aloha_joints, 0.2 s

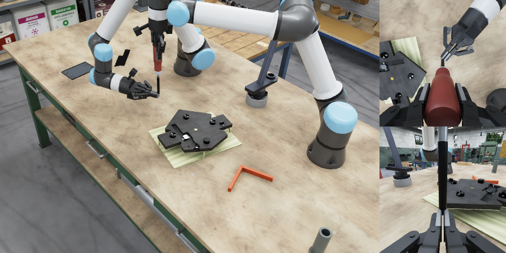R joints -20 30 112 59 50 4, 420 -245 97, -50 86 -9, 87 50 -1, 2. L joints 51 32 55 89 91 29, 410 -225 307, 3 -2 -100, -37 -93 0, 36. Camera 1241 849 1063, -53 -55 -64, -74 67 4
[0.895, 0.556, 0.964, 1.549, 1.588, 0.512, 0.42, -0.350, 0.531, 1.963, 1.032, 0.878, 0.078, 0.02]

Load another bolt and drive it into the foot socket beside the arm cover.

[0.894, 0.558, 0.960, 1.544, 1.586, 0.511, 0.31, -0.351, 0.532, 1.961, 1.031, 0.879, 0.078, 0.20]
